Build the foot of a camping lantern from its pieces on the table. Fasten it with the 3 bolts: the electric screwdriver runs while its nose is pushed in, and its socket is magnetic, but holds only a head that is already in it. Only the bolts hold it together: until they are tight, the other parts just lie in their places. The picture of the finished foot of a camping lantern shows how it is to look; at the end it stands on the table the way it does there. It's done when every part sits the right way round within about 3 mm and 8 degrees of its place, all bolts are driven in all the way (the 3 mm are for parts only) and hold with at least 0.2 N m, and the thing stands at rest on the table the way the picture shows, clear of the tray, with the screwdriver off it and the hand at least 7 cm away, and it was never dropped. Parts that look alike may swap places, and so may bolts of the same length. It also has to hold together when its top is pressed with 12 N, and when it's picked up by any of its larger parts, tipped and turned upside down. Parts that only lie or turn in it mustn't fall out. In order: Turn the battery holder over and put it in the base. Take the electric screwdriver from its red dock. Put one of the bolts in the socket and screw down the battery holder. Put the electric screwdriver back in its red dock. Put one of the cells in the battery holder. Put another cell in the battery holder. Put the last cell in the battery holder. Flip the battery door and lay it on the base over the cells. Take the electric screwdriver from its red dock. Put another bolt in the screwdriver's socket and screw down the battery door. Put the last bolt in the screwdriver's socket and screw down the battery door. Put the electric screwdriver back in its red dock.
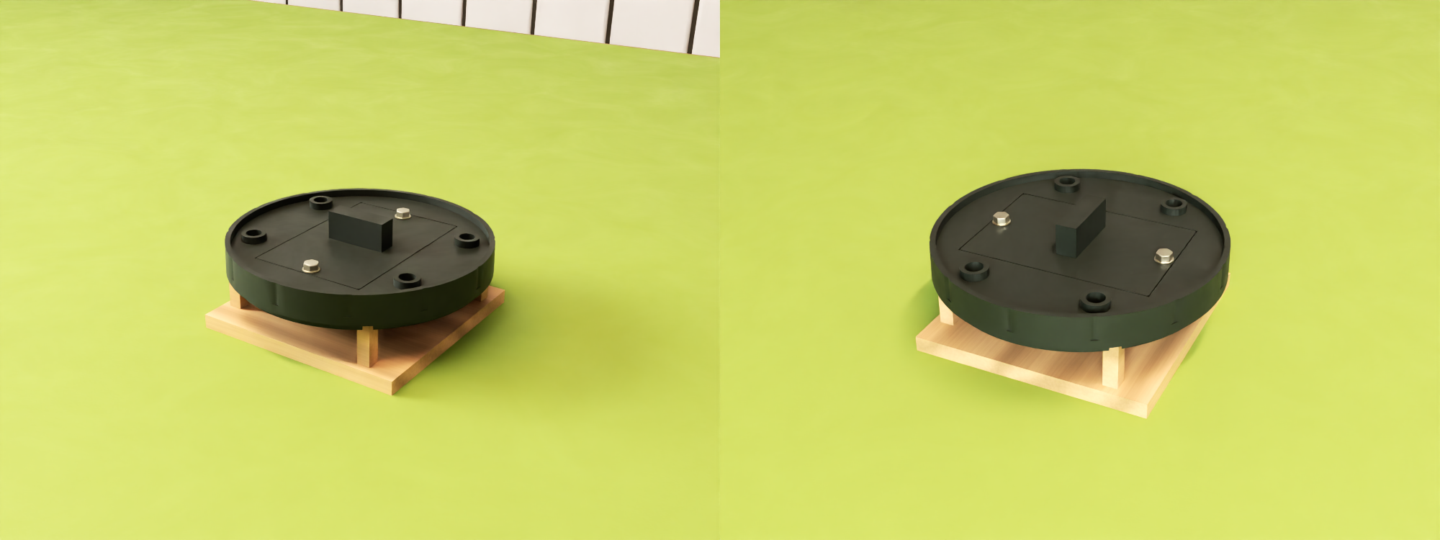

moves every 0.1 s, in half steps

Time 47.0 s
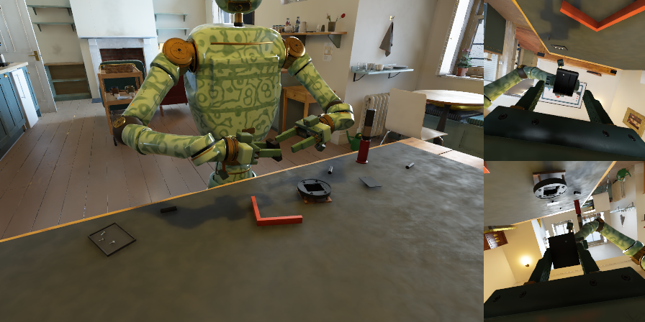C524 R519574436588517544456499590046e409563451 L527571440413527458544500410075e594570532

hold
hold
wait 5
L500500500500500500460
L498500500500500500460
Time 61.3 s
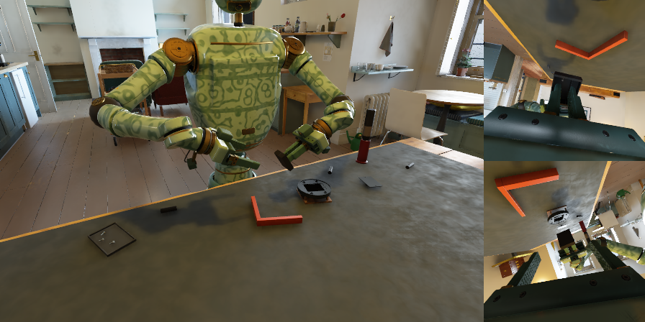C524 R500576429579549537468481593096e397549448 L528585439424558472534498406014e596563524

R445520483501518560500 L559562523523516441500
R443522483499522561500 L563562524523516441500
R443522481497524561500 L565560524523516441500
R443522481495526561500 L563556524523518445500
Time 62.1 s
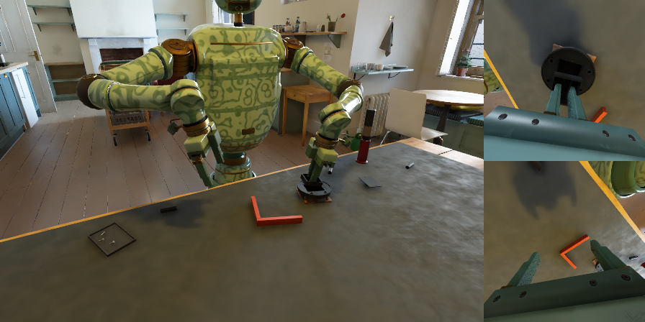C524 R475585420522597510526484595096e396532442 L552607449484598509514511402014e596546509

R432516484489526542500 L522508511510506481500
R423518481490520531500 L511504507505504489500
R414520476495512523500
R406522473498506514500
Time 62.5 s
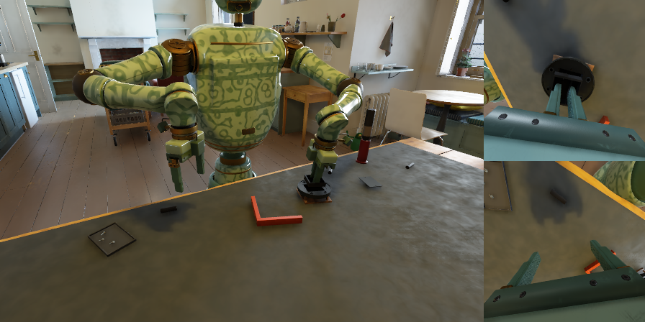C524 R458589415502600502540497591096e392529443 L555608450491599512512513402014e595545507

R404522472
R404524474
R404524476
R406524473
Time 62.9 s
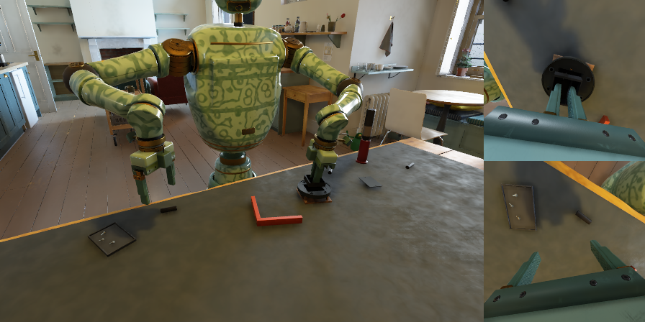C524 R437594409501600502541498591096e382525451 L555608450491599512512513402014e595545507

R408524475
R408524475
R406524471
R412522471
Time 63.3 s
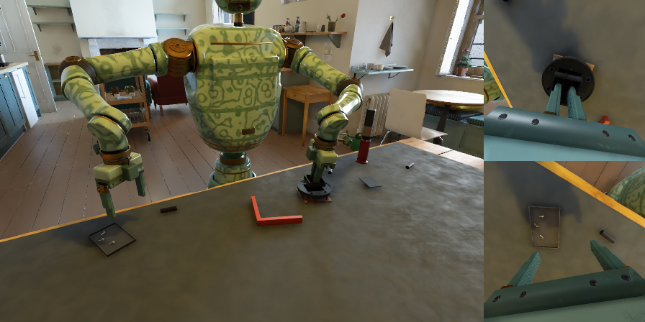C524 R417600403501600502540498591096e377522457 L555608450491599512512513402014e595545507

R424520473
R445516479
R464510486
R479504495
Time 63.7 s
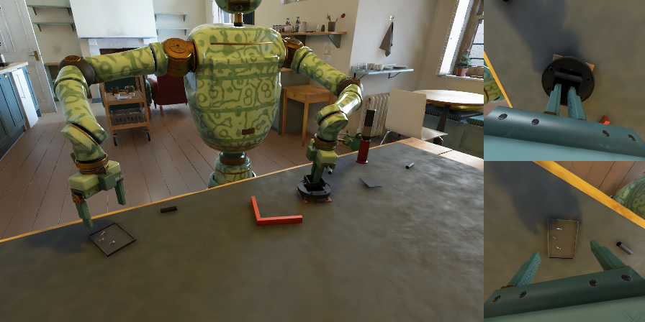C524 R406603399501600502540498591096e376521458 L555608450491599512512513402014e595545507

hold
hold
hold
hold
R500500500
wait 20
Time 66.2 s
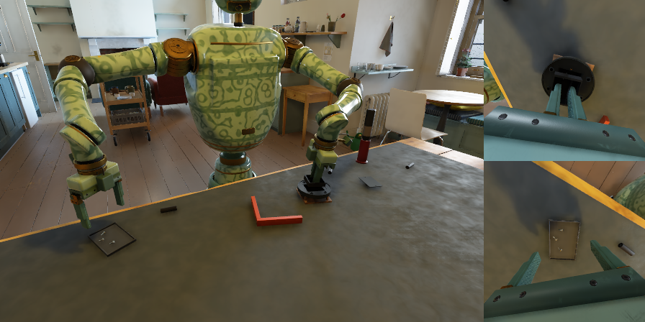C524 R406603399501600502541498591096e376521458 L555608450491599512512513402014e595545507

L500504502500500502500
L498508502
L498510500500498502500
L500510500
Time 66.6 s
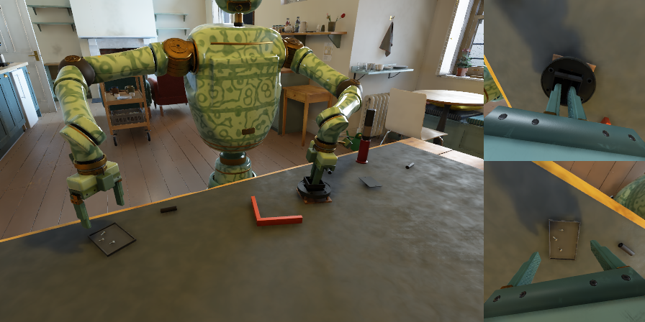C524 R406603399501600502541498591096e376521458 L554610450489599513513514402014e595546507

L500508500500500500500
L498506502
L498506502
L500504500
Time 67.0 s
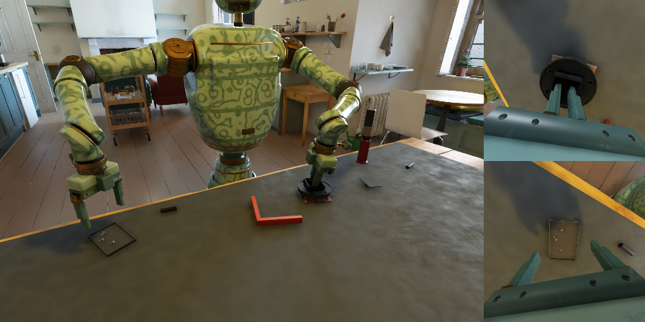C524 R406603399501600502541498591096e376521458 L554612450490599513513514402014e594547507

L500502498
L500500498
L502500498
L501500496498500500500
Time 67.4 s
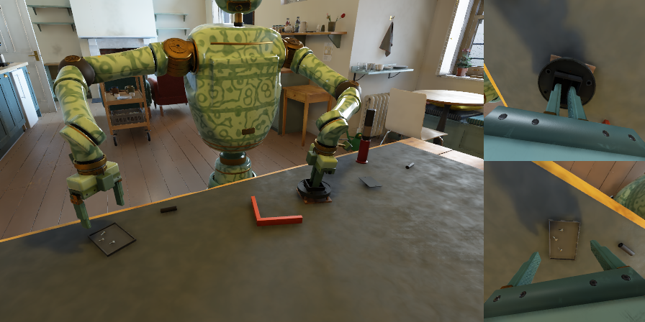C524 R406603399501600502541498591096e376521458 L555612449489599513513514402014e594547507

L502500498494500499500
L500500500490500499500
L500500500488500499500
L502502500488500499500
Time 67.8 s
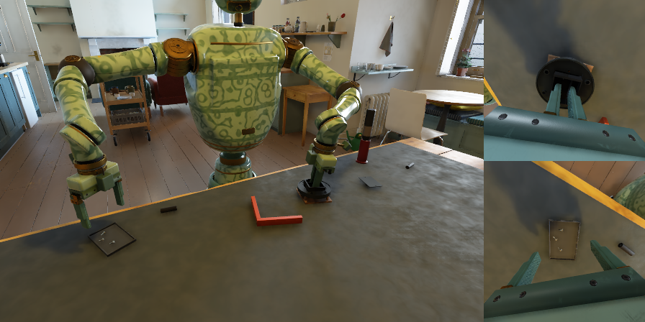C524 R406603399501600502541498591096e376521458 L555612449490599505513506401014e596548509

L502502500490500497500
L502502502492500499500
L502502502494500499500
L504502501
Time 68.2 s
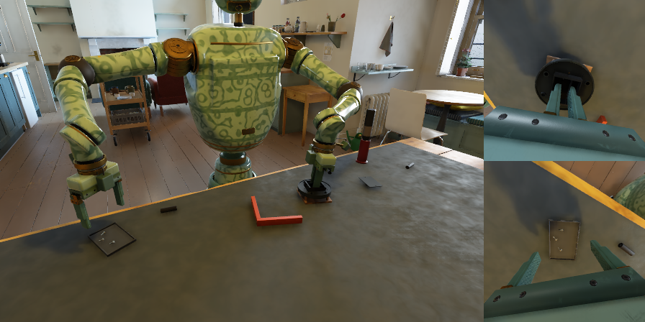C524 R406603399501600502541498591096e376521458 L555613449491600500513501401014e597549512

L504500501500500498500
L502500502501500496500
L502500502501500494500
L502500500501500492500
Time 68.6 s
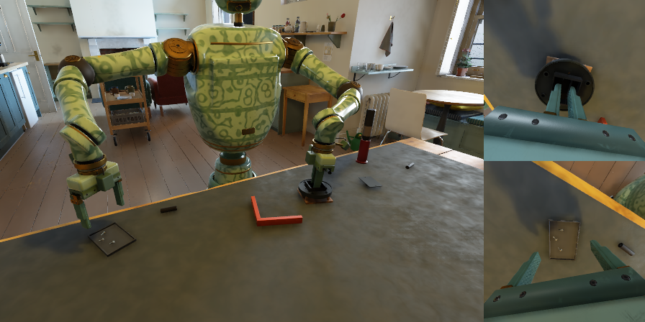C524 R406603399501600502541498591096e376521458 L556613449495600500513501401014e597549511

L500500500501500492500
L498502500501500494500
L498504500499500494500
L498506500
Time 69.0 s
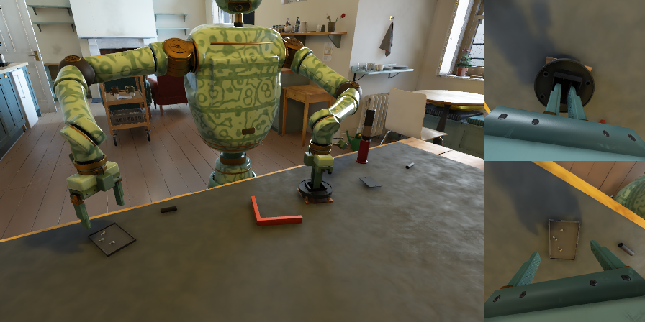C524 R406603399501600502541498591096e376521458 L556614449500600501513501401014e596548510

L498508500
L500510502
L500508502
L500508502
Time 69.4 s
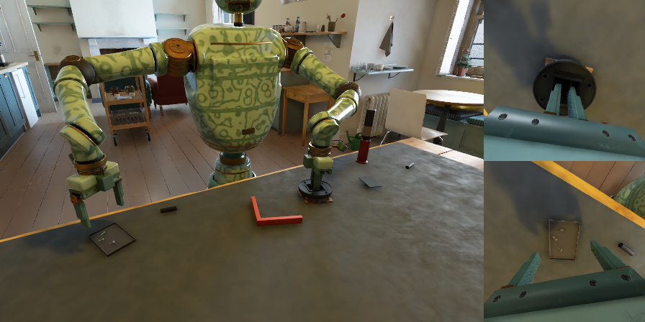C524 R406603399501600502541498591096e376521458 L556616449500600500513501401014e595549510

L500506500
L500504500
hold
hold
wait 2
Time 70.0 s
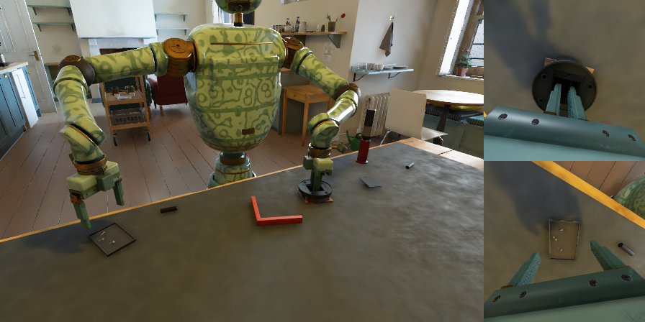C524 R406603399501600502541498591096e376521458 L556617449500600501513501401014e595550510

L500500502500500500514
L500500502500500500505
hold
hold
